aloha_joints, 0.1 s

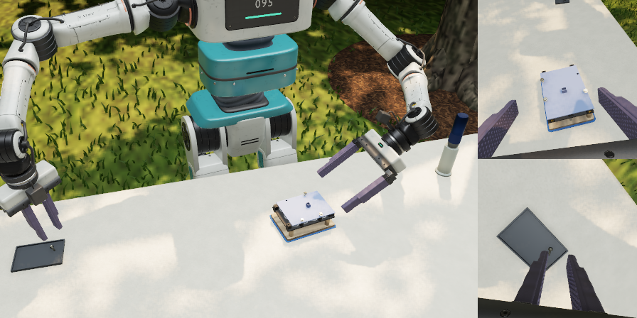R joints 44 86 -67 74 -83 73 134, 332 -616 66, -7 8 -99, -52 85 10, 30. L joints 44 37 -53 82 -77 67 -72, 480 63 106, -6 -79 -61, -100 8 0, 128. Torso joints 394. Base. Camera 1190 -456 831, -75 28 -60, 35 94 0
[0.759, 0.651, -0.926, 1.433, -1.337, 1.169, -1.262, 1.00, 0.776, 1.503, -1.165, 1.288, -1.457, 1.277, 2.338, 0.24, 0.394, 0.000, 0.000, 0.000]

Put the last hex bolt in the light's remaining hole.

[0.759, 0.651, -0.926, 1.432, -1.337, 1.170, -1.263, 1.00, 0.753, 1.474, -1.181, 1.242, -1.486, 1.238, 2.415, 0.24, 0.394, 0.000, 0.000, 0.000]
